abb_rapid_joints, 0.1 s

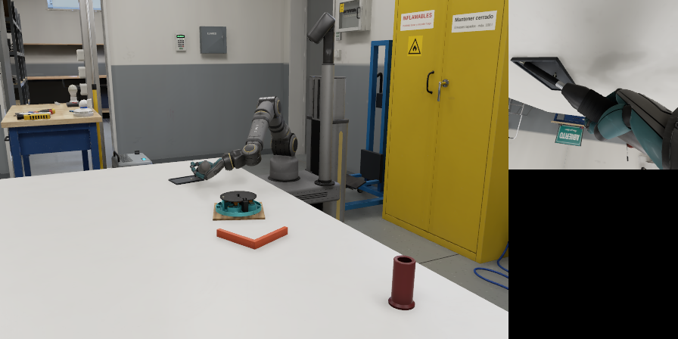R joints -42 39 9 84 -93 66 -28, 561 264 76, 76 -59 28, 52 28 -81, 0, tips 13 38 101, 17 43 102, 4 33 100. Torso joints 310. Base. Camera 992 1836 448, -38 -89 -23, -92 39 -1
MoveAbsJ [-42.2,38.8,9.1,84.1,-93.4,66.1,-28.4], vmax, fine, tool0;
g_MoveTo 0.0;
Set_thumb [13.4,37.7,100.8];
Set_index [17.3,42.9,102.2];
Set_middle [4.2,32.8,100.3];
Set_torso [310.1];
Set_base [0.0,0.0,0.0];

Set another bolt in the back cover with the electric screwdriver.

MoveAbsJ [-41.5,37.7,9.0,85.6,-93.3,65.5,-27.9], vmax, fine, tool0;
Set_thumb [18.6,65.6,83.4];
Set_index [16.3,20.0,88.1];
Set_middle [4.2,30.6,98.5];
